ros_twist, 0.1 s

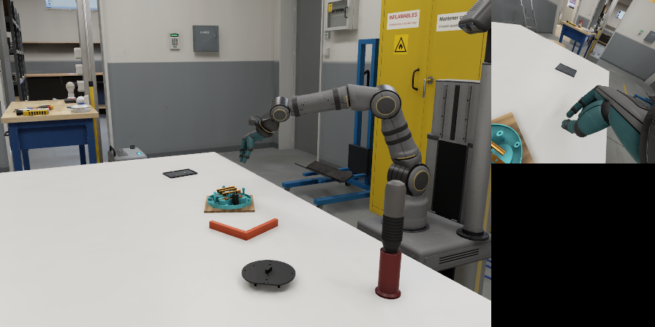R 505 -289 114, 38 4 -92, 2 -100 -3, 0, tips 13 29 104, 13 49 105, 6 36 62. Base. Camera 1077 1048 448, -39 -89 -23, -92 40 -1

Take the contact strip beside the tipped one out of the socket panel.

twist: {linear: {x: 0.097, y: 0.164, z: -0.027}, angular: {x: 0.00, y: 0.00, z: 0.00}}
gripper: {position: 0.001}
thumb: {thumb_x: 0.000, thumb_y: 0.000, thumb_z: 0.000}
index: {index_x: 0.000, index_y: 0.000, index_z: 0.000}
middle: {middle_x: 0.000, middle_y: 0.000, middle_z: 0.000}
cmd_vel: {linear: {x: 0.000, y: 0.000}, angular: {z: 0.00}}
